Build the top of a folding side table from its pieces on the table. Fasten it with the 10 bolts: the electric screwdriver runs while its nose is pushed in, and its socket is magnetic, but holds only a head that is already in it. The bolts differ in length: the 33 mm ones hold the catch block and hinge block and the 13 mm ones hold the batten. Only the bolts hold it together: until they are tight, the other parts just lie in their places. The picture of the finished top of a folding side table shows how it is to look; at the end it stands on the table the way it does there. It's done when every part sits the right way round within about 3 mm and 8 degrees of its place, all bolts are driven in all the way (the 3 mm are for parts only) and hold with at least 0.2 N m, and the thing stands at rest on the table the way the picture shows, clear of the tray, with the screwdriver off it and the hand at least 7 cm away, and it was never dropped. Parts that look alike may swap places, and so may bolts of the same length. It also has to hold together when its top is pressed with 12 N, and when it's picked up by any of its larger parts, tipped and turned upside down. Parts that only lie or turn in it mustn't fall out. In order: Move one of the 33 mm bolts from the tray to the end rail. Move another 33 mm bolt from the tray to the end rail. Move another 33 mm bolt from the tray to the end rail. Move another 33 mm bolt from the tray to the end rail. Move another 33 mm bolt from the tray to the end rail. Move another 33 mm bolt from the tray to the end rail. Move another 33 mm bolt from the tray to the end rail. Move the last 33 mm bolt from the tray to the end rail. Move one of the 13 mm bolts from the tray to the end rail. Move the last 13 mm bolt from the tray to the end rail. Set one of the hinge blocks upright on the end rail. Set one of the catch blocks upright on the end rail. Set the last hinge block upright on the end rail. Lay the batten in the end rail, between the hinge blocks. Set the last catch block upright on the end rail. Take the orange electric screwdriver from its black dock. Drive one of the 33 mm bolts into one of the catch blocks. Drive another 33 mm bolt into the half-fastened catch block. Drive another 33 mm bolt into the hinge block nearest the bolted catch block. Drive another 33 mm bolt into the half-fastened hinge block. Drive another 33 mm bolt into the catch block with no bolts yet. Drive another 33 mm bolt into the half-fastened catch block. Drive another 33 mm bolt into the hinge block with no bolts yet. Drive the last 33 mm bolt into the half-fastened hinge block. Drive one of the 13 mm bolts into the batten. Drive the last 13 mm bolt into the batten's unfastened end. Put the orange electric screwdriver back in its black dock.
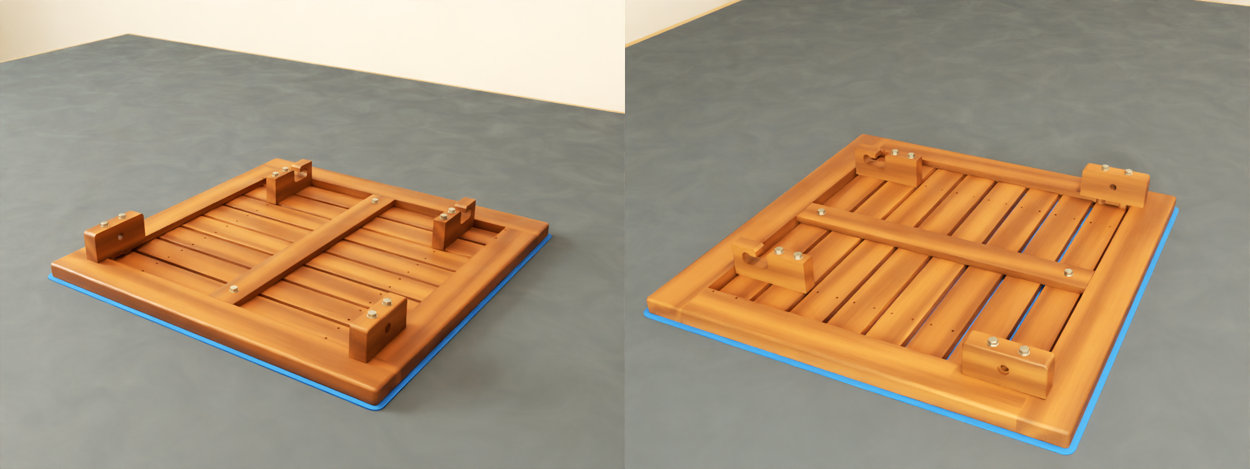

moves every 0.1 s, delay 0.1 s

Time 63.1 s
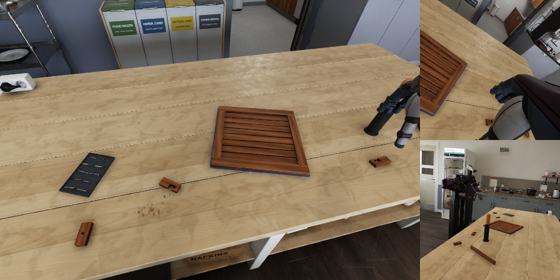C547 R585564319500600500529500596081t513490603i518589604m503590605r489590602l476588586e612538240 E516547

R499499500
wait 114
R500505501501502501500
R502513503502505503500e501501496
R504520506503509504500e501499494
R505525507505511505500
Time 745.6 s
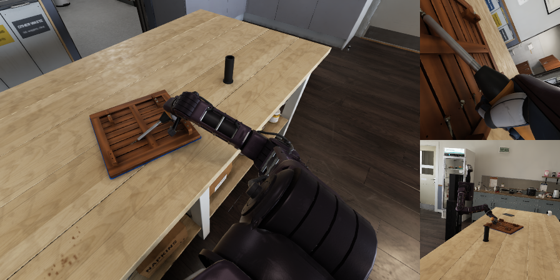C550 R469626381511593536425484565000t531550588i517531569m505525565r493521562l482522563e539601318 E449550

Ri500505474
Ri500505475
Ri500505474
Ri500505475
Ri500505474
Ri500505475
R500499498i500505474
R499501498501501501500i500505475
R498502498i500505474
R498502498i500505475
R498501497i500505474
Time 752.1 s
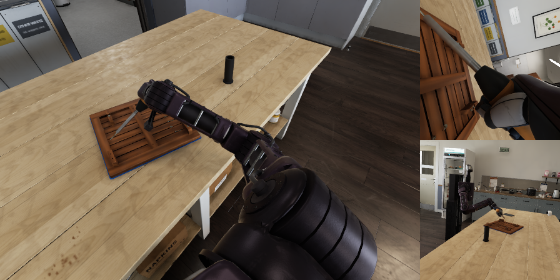C550 R454604379513581557419476553000t531550588i517531569m504525565r493521562l482522563e526598323 E449550

R479473508515492492500i500505475
R480475508515491492500i500505474
R480476508514491492500i500505475
R479478508514491493500i500505474m500514482
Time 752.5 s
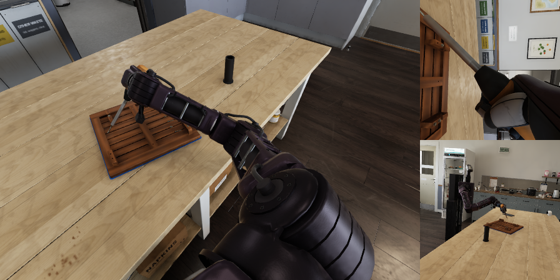C550 R445593384515565575410477538000t531550588i517531569m504525565r493521562l482522563e519594327 E449550

R477480506514490492500i501505475
R476483504513489491500i501505474r499514481
R475486503511489491500i500505475
R475488503511489491500i500505474
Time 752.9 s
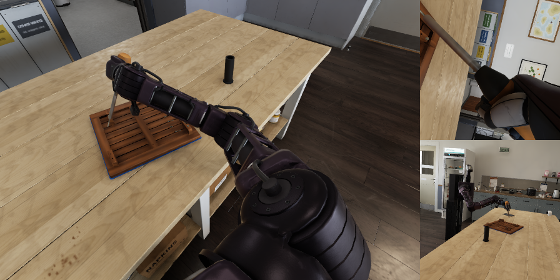C550 R435584388511546588403484520000t531550588i517531569m505525565r493521562l482522563e514589330 E449550

R474490502511488490500i500505475
R473491501510488490500i500505474
R473491501510488490500i500505475
R474490502510488490500i500505474
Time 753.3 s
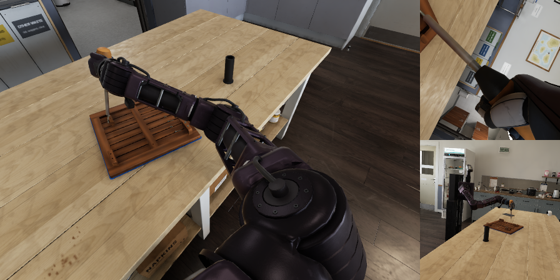C550 R424580390502530595400497503000t531550588i517531569m505525565r493521562l482522563e507584331 E449550

R476492501510488491500i500505475
R478495499508489491500i500505474
R481499498506491492500i500505475
R485501497504493494500i500505474
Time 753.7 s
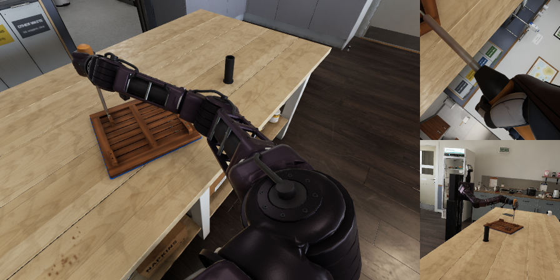C550 R413576392489516598402513487000t531550588i517531569m505525565r493521562l482522563e502579332 E449550

R489503497503495496500i500505475
R494505497501497497500i500505474l499510474
R498505498i500505475
R500502498i500505474r498513481
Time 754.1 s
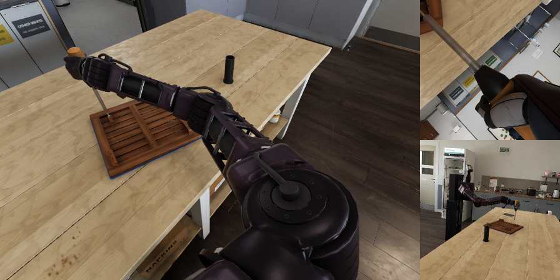C550 R408578391483512598404521481000t531550588i517531569m505525565r493521562l482522563e499577332 E449550

Ri500505475
Ri500505474
Ri500505475
Ri500505474
Ri500505475
Ri500505474
Ri500505475
Ri500505474l500510473
Ri500505475
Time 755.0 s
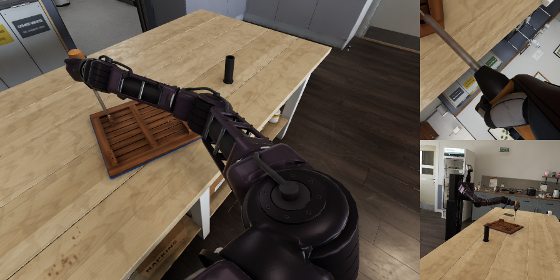C550 R407579391483512598404521481000t531550588i517531569m505525565r493521562l482522563e499577332 E449550

Ri500505474
Ri500505475
Ri500505474
Ri500505475m500514482
Ri500505474
R500499499i500505475
R500500500i500505474
R501500500i501505475
R501500499
R500501498
